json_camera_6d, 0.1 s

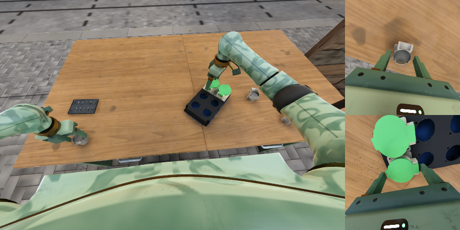R 220 -180 632, 0 46 89, -65 68 -35, 93. L -443 103 531, 0 45 89, 96 -26 13, 60. Base. Camera 574, 0 -45 -89
{"right": {"position": [0.220, -0.180, 0.632], "rotation": [0.759, 0.580, -0.298, -0.652, 0.675, -0.346], "gripper": 0.093}, "left": {"position": [-0.443, 0.103, 0.531], "rotation": [-0.290, -0.856, 0.429, 0.957, -0.260, 0.128], "gripper": 0.060}, "base": [0.000, 0.000, 0.000]}

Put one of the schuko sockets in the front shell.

{"right": {"position": [0.221, -0.182, 0.626], "rotation": [0.758, 0.579, -0.299, -0.652, 0.675, -0.346], "gripper": 0.093}, "left": {"position": [-0.443, 0.106, 0.535], "rotation": [-0.290, -0.856, 0.429, 0.957, -0.260, 0.128], "gripper": 0.060}, "base": [0.000, 0.000, 0.000]}
